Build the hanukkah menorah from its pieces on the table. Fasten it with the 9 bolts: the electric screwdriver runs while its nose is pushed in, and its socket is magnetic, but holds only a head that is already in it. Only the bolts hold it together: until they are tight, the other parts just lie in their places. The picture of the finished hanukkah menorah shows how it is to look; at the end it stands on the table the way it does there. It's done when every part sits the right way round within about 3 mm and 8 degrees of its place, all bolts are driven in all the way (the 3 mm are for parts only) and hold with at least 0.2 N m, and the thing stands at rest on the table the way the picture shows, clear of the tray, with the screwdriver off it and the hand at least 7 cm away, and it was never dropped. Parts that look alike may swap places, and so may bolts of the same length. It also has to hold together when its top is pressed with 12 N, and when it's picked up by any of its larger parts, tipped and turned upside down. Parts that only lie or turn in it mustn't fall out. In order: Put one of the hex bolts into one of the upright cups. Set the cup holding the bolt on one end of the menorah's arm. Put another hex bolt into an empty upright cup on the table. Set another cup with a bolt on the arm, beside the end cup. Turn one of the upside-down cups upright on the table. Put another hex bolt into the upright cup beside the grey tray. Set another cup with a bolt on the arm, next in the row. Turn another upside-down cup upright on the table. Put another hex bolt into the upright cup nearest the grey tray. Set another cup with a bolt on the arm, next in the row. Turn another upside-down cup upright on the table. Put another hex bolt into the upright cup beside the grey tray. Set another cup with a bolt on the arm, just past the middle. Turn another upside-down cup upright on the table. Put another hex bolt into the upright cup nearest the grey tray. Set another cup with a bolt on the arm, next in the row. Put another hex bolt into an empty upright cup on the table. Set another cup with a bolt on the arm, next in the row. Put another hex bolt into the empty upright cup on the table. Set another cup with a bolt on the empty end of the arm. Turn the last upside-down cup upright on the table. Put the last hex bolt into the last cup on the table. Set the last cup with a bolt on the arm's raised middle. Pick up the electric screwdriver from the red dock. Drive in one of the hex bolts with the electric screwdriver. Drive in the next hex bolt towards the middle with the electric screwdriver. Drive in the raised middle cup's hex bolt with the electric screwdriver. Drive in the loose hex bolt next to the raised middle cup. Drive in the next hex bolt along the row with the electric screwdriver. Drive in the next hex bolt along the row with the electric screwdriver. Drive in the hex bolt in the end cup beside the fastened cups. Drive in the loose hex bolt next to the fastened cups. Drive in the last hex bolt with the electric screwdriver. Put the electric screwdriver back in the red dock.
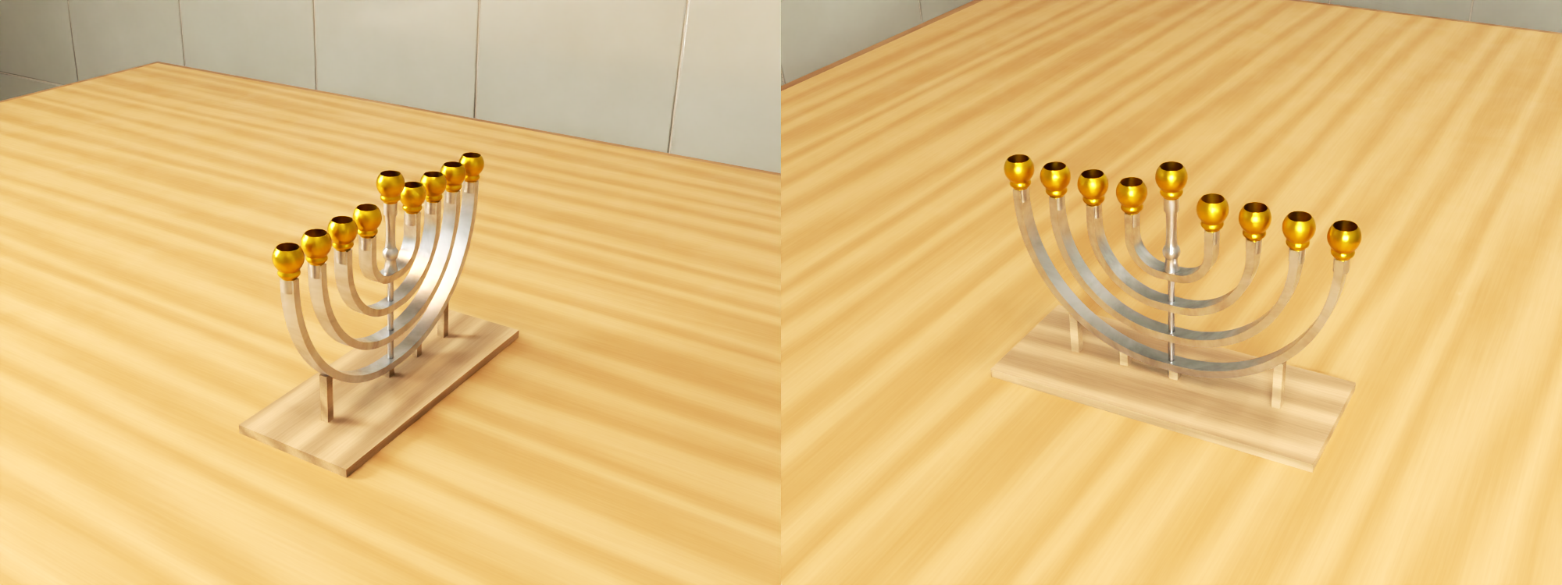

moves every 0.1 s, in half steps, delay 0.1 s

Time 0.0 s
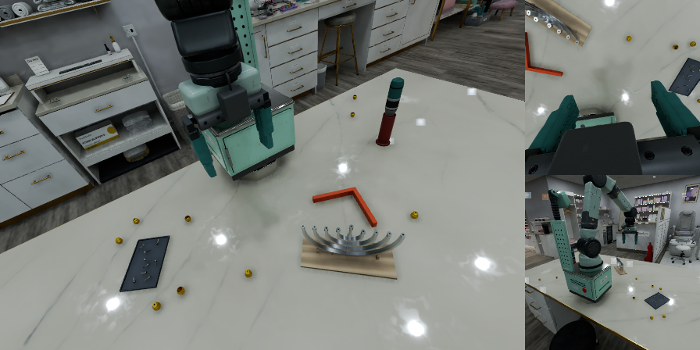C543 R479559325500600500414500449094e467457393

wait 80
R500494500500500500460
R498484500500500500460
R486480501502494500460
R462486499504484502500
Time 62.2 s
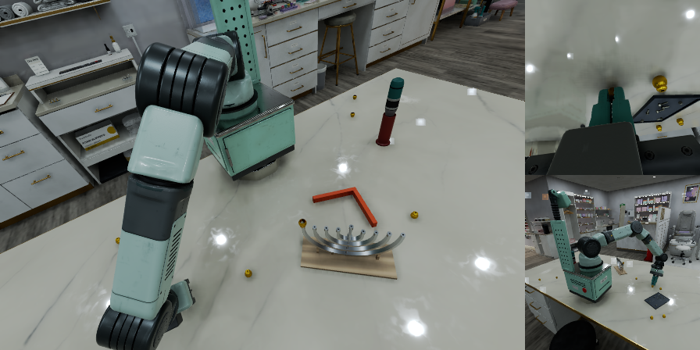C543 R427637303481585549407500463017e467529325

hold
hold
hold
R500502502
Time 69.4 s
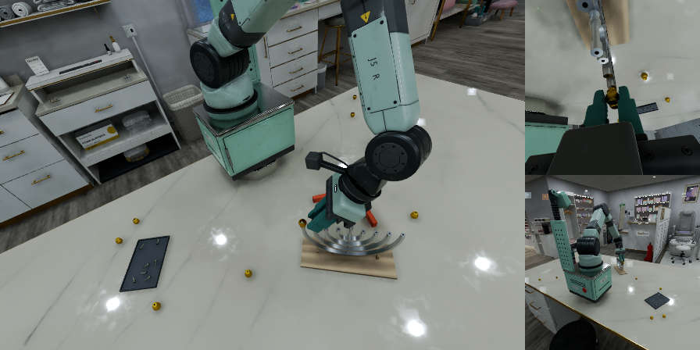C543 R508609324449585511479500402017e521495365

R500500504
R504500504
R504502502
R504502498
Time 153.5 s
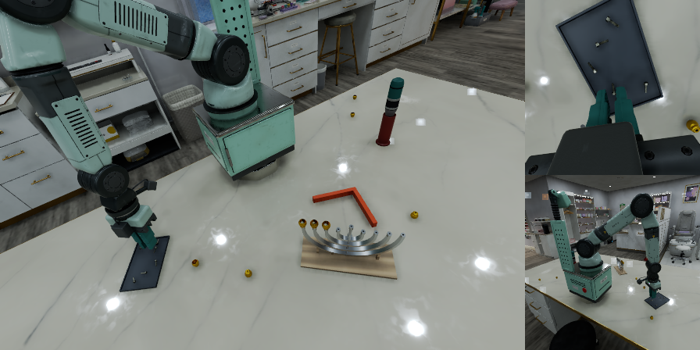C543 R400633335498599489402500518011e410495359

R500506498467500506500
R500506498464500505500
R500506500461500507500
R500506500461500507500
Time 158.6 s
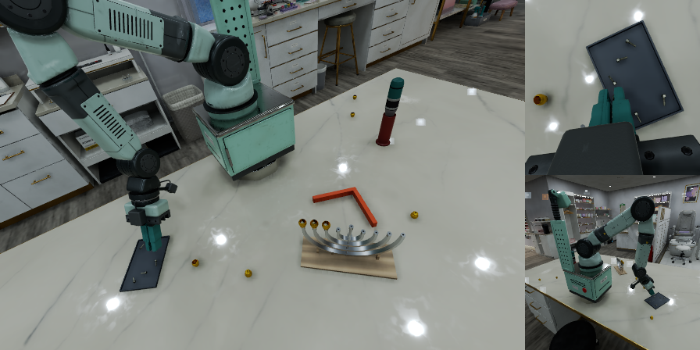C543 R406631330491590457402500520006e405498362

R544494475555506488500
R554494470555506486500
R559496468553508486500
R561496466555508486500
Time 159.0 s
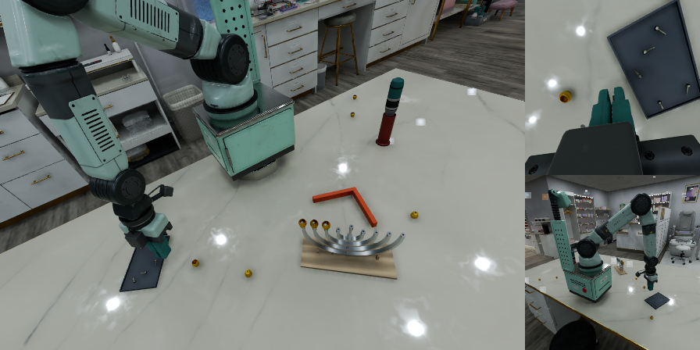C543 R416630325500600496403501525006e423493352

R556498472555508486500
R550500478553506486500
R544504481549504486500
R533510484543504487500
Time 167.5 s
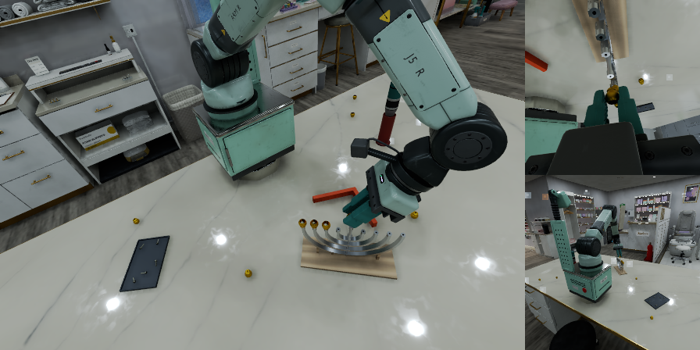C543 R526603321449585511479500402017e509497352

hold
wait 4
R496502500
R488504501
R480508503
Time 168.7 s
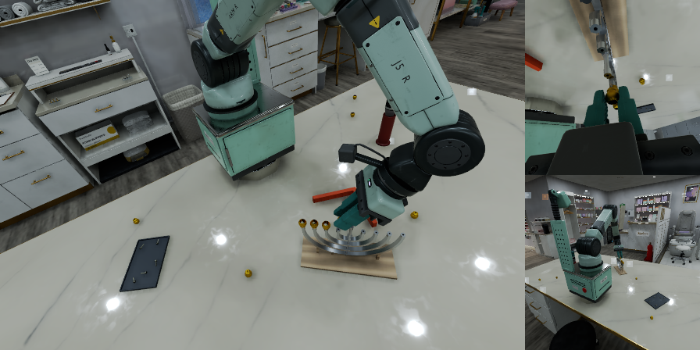C543 R521605321449585511479500402017e508497352

R498518500
R502512500
R504508500
R502504500
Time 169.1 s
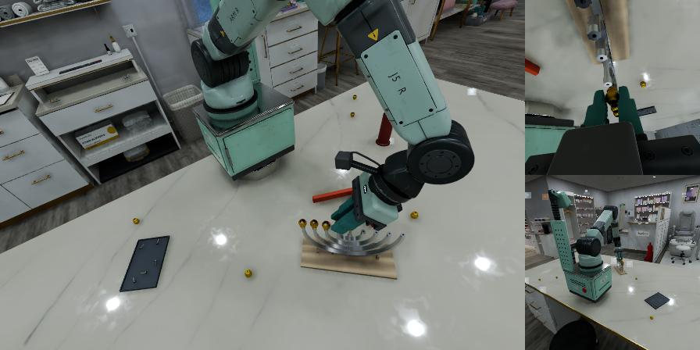C543 R520609321449585511479500402017e509499351

R498502498
R496500498
R496500502
R498500504
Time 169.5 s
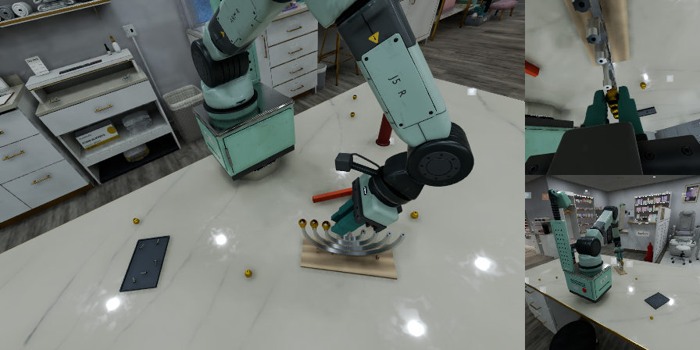C543 R520610321449585511479500402017e509499350

R502502504
R504502502
R504500498
R502500496
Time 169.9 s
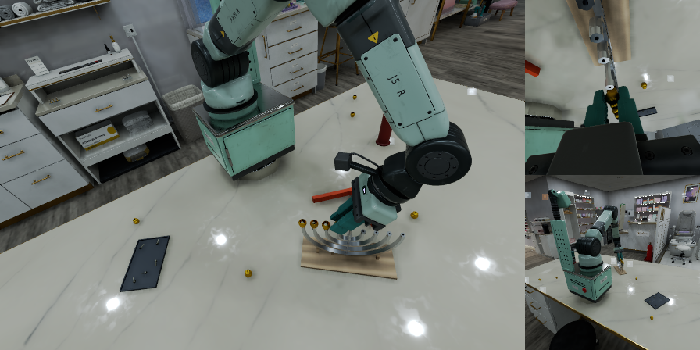C543 R520610322449585511479500402017e509499351

R498500496
R496502498
R498502500
R500504502
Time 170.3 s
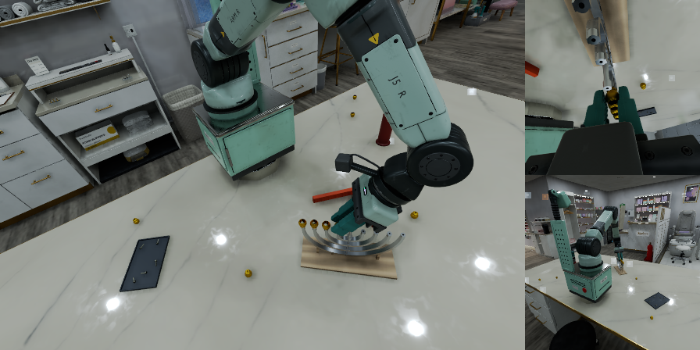C543 R520610321449585511479500402017e509499350

R502502502
R500500502500500500514
hold
R500500500
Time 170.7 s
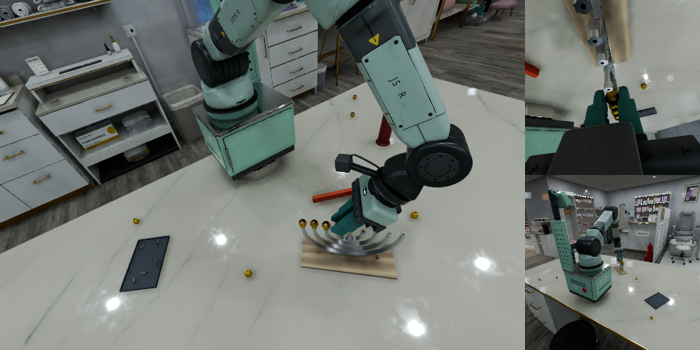C543 R520610321449585511479500402017e509499350

hold
hold
hold
hold
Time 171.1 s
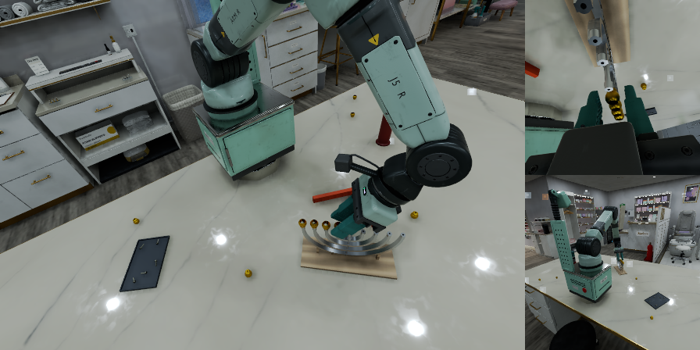C543 R520610321449585511479500402031e509499350

hold
hold
hold
hold
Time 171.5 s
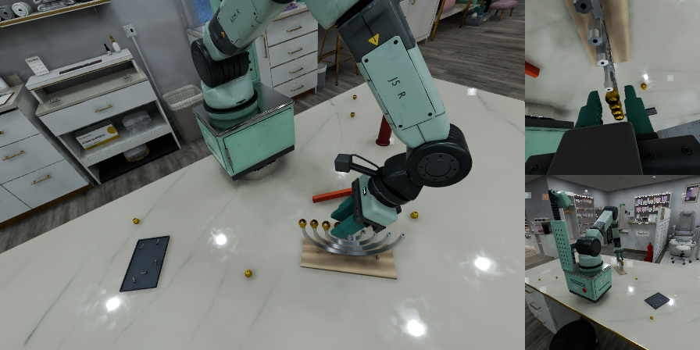C543 R520610321449585511479500402031e509499350

Re521496520
hold
hold
hold
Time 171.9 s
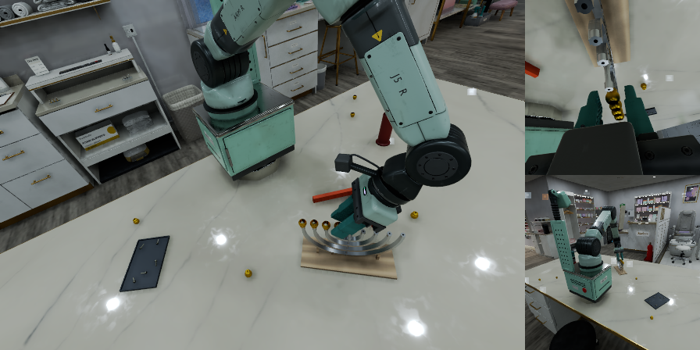C543 R520610322449585511479500402031e512499353

hold
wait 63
R502494500
R506482498
R504462500500504498500
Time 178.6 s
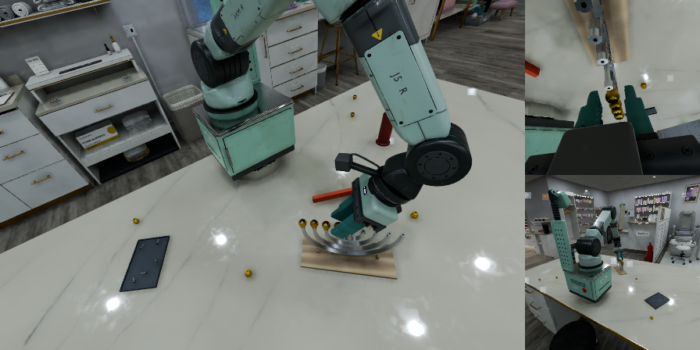C543 R521609321449585511479500402031e512499353

R490442505498512496500
R463446513498524494500
R430478521497540492500
R408506529495554490503
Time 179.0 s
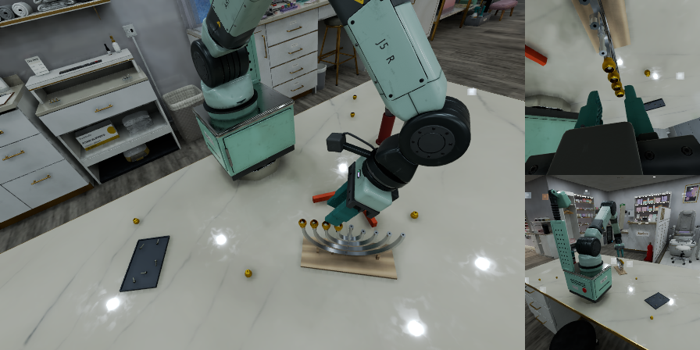C543 R516599323454587516466500406031e506491355

R405518533495556490500
R405518533493556489500
R401520531491558489495
R404520529491558491500
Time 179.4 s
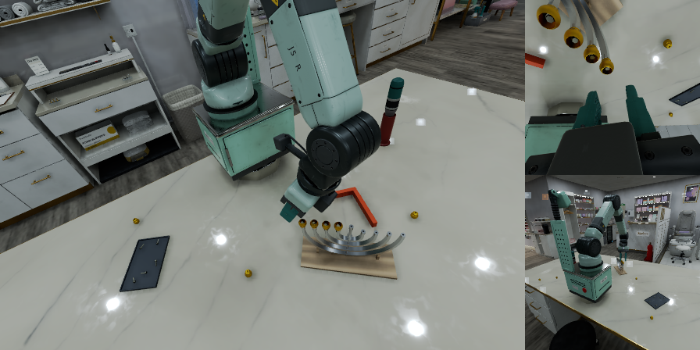C543 R495603330470591527431499427034e493483355

R402520527491556491500
R402520527488556493500
R404520529488556495500
R405522531488556495500
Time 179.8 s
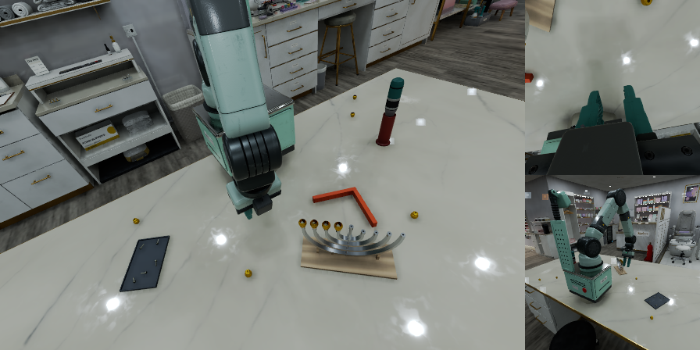C543 R473608337490595528406500466029e475478354

R403522531486558497500
R404522529486556499500
R404520529488556501500
R402520529488556501500
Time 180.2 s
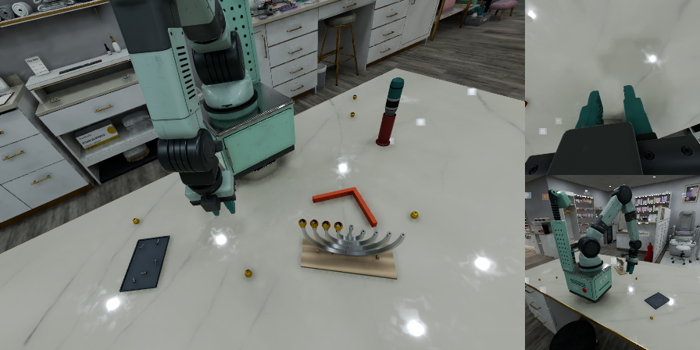C543 R455612343501598522400500502029e463477354

R404522527488556503500
R400524527488558505500
R404522527488556505500
R402520529487556507500
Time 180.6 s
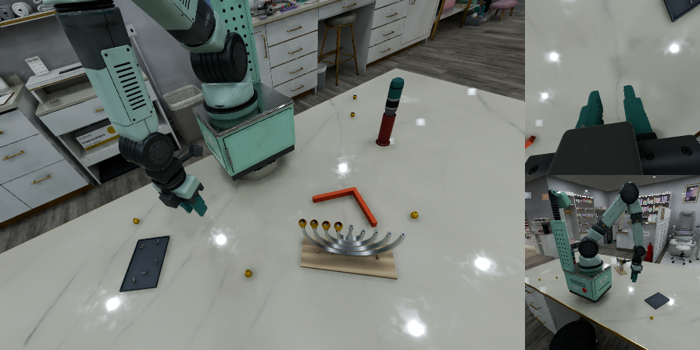C543 R434617348505599511410500543029e444479356

R404518527489554509500
R402518525489556509500
R404520523491556509500
R404522523493556512500
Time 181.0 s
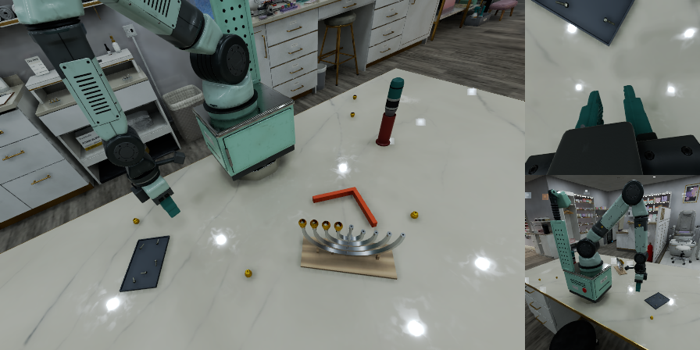C543 R413621354502600501435500576029e425482362

R402522523493556514500
R402520525493556514500
R400520525495554514500
R410520521497550512500
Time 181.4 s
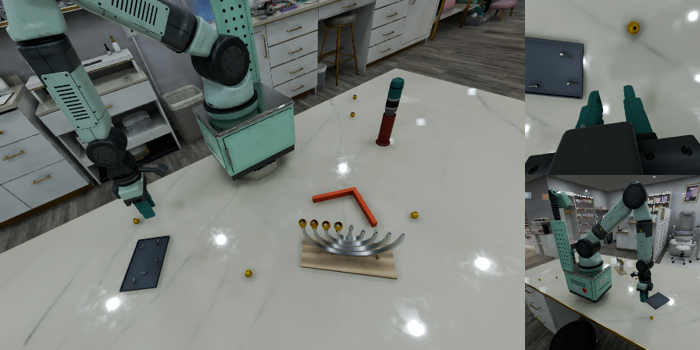C543 R393626359493600498471500596029e412486368

R429522515499540510500
R447524512499528508500
R473522506500516504500
R490518503
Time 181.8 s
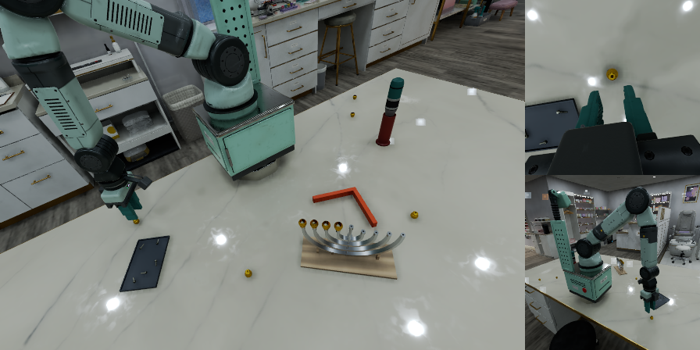C543 R379631362487599499497500600029e405492368

hold
hold
hold
R500500500
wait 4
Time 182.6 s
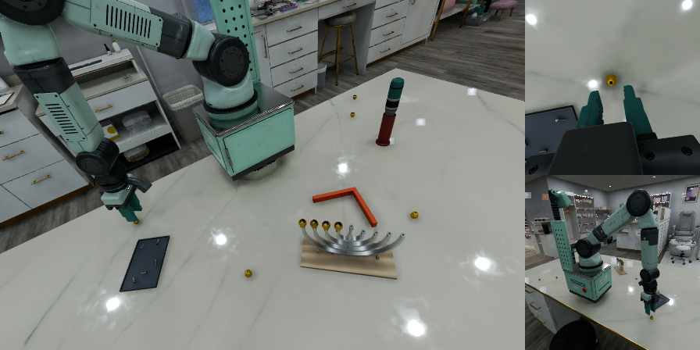C543 R378632362486599500498500600029e404494368

R500502500
R498510500
R496520500
R496526500
R496526500
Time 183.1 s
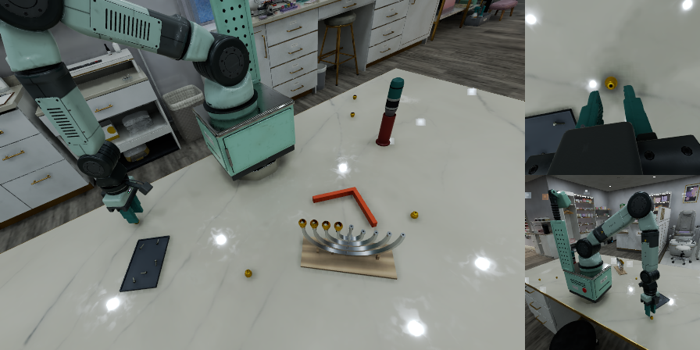C543 R378635362487599500498500600029e402496368

R496522500
R496518500
R498516500
R498512500500500500485
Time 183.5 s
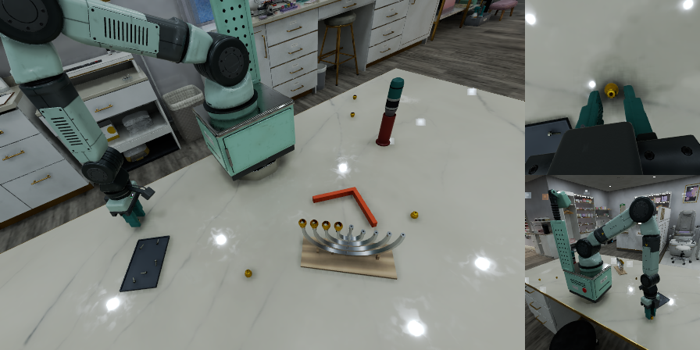C543 R377640362487599500498500600029e399501367

hold
hold
R500500500
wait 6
R502494498
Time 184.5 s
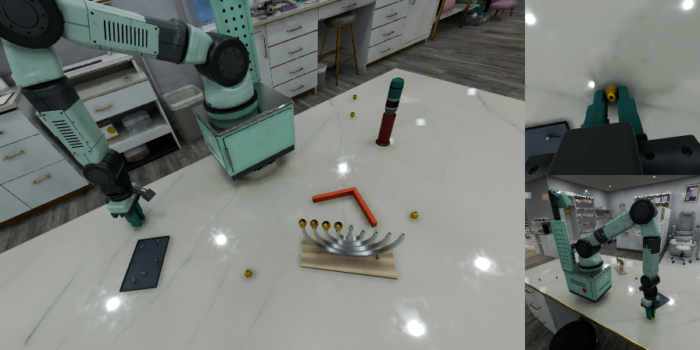C543 R377641362487599500498500600017e398502367

R506482496
R521474486500496496500
R549478466501490488500
R572486449502486478500
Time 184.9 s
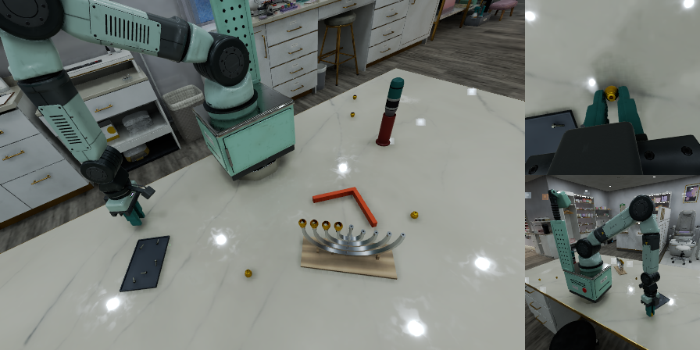C543 R380637360489599500496500600017e401499366

R587494442503484466500
R591498439505484458500e525510466
R595498437508484452500
R589498442510484447500
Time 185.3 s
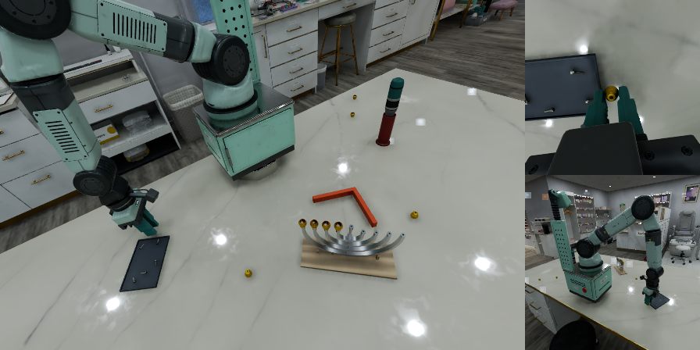C543 R398636347514599503485500599017e408498359

R572498453510486445500
R557498460510490445500
R547498467512492443500
R538500475514492443500
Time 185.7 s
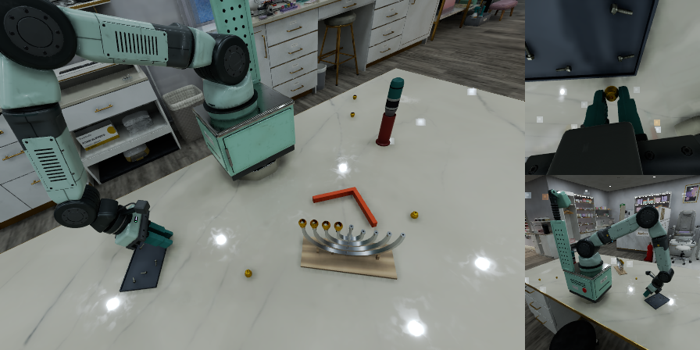C543 R413635338550585513476500597017e407508353

R534498476516494443500
R530500478516496445500
R527506482514496449500
R521512486511496457500
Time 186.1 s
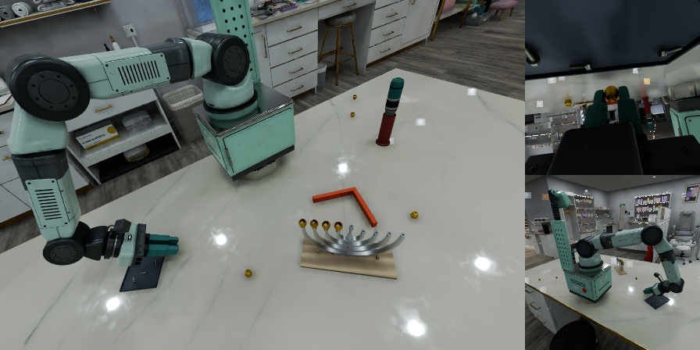C543 R420635333579557524471499596017e401528350

R513514491508498473500
R506514494505500486508
hold
hold
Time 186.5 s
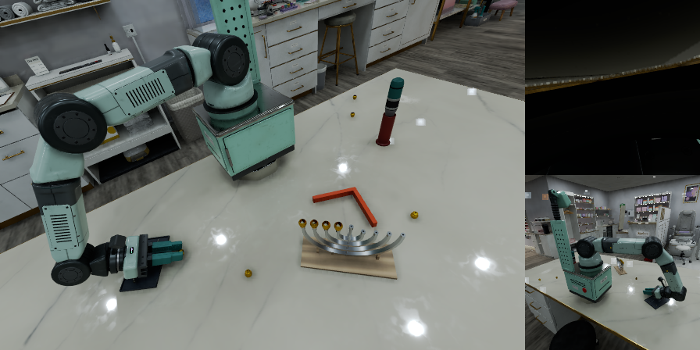C543 R422637331587541528469499595025e399545349

hold
hold
hold
hold
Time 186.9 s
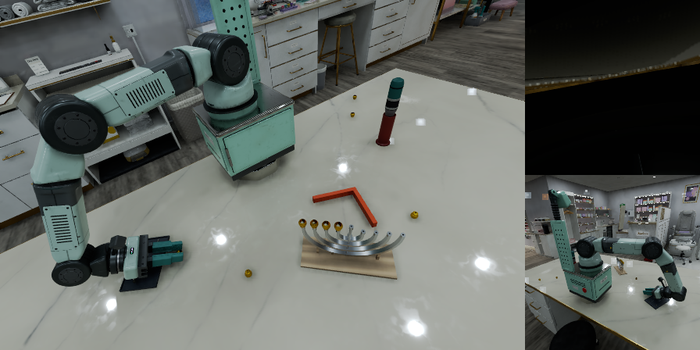C543 R422637331587541528470499595025e399545349

hold
hold
R500500500500500500505
R498500500495500510500
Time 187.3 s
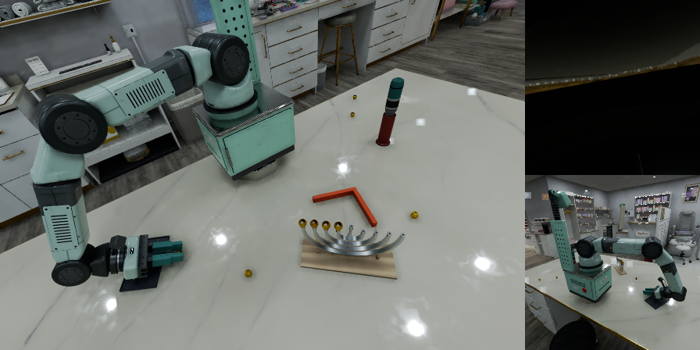C543 R422637331587541528470499595025e399545349

R494498498492500525500
R488494495487500543497
R484494495482498559500
R484494495479498567500
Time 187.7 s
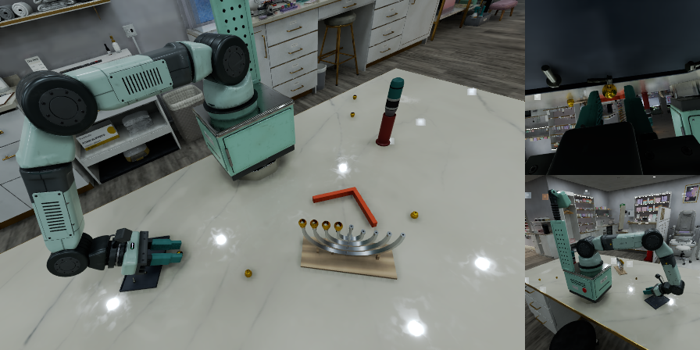C543 R421637330576561524470500595030e401534348

R486494497477500568500
R490494497477500568500
R492494497479500569500
R494494498479500569500
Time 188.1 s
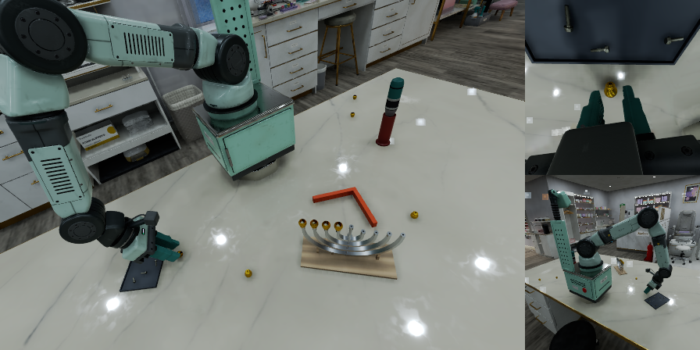C543 R419636330537592512469500595027e413509347

R494494500479500565500
R494494500484500553500
R496496500489500533500
R498498498493500518500
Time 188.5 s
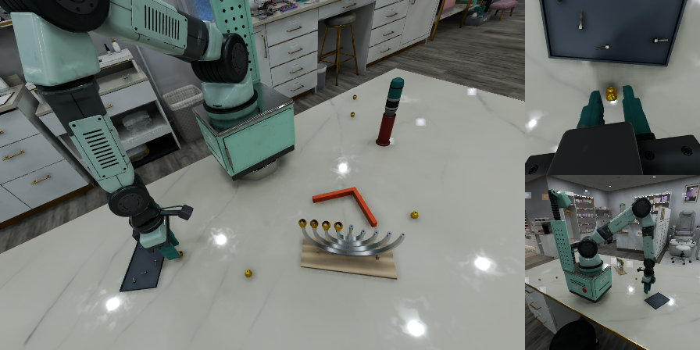C543 R417635330497600499470500595027e431497344

R500500500497500508500
hold
hold
hold
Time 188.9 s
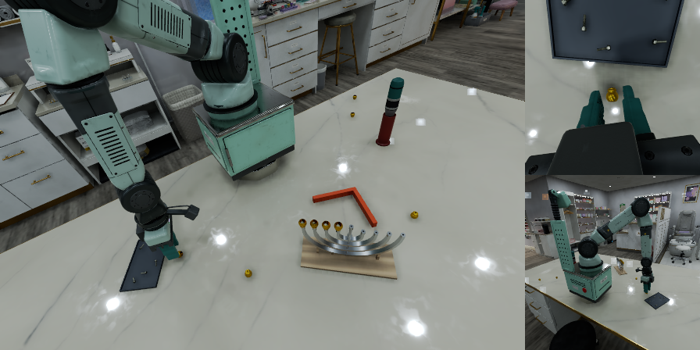C543 R417635330492600497469500595027e435496343

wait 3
R500500500500500502500
R500500500497500508500
R500502500495502514500
R500502500494504524500
R500502498492506531500
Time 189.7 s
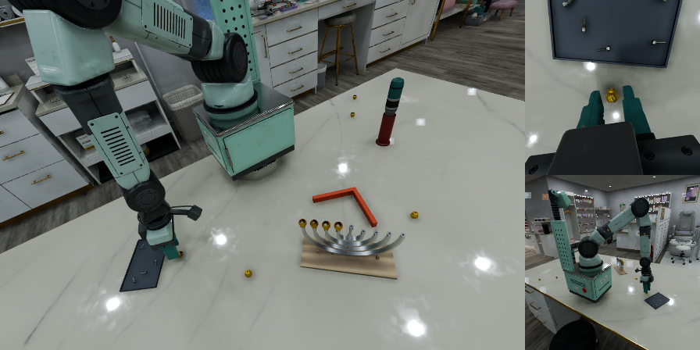C543 R417635330486599495470500595027e437496342

R502502498489506535500
R500500500489506535500
R500500500491506535500
R500500500491506535500
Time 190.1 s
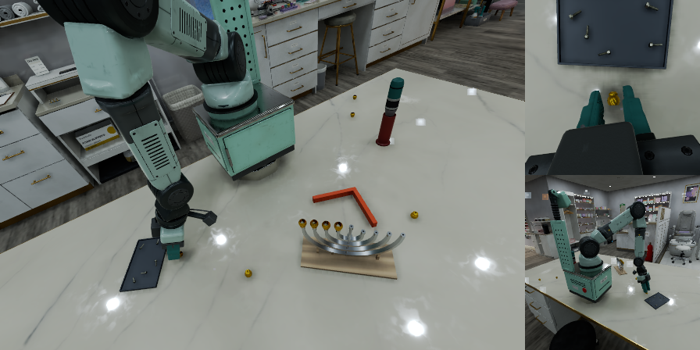C543 R417635329463592490474500597027e452500336

R500502498491506535500
R502502500493506536500
R502502500493506536500
R502502500493504534500
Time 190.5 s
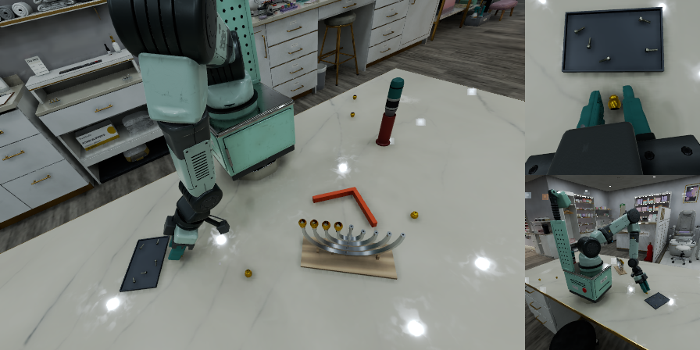C543 R417636329441579487479500598027e472510331

R500508500494504526500
R500512500497502518500
R500516498499502510500
R502514500500500504500
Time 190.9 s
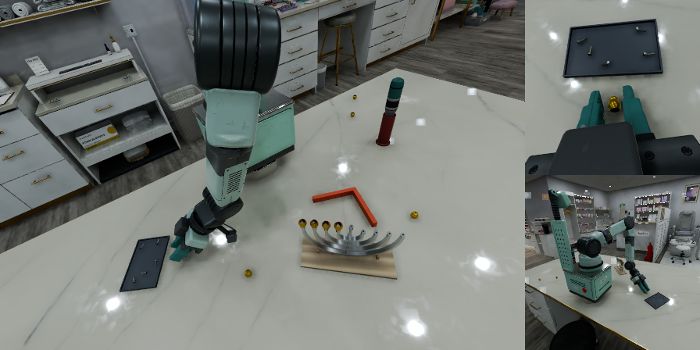C543 R417637329426566486481500598027e487521329

R502508500
R500502500500500500487
hold
R500500500
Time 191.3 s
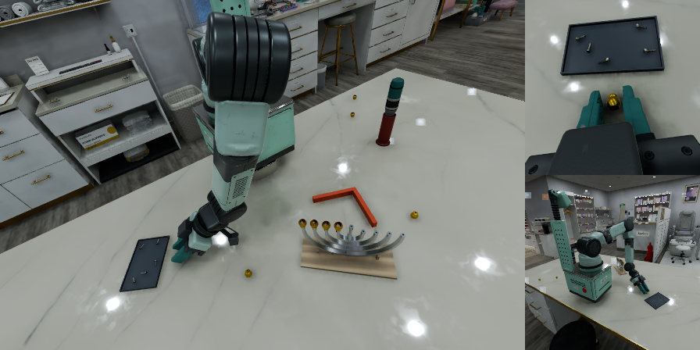C543 R417639329425565486482500598022e488524329

hold
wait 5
Re539514509
R500500500500500494500
R500498500503500484500
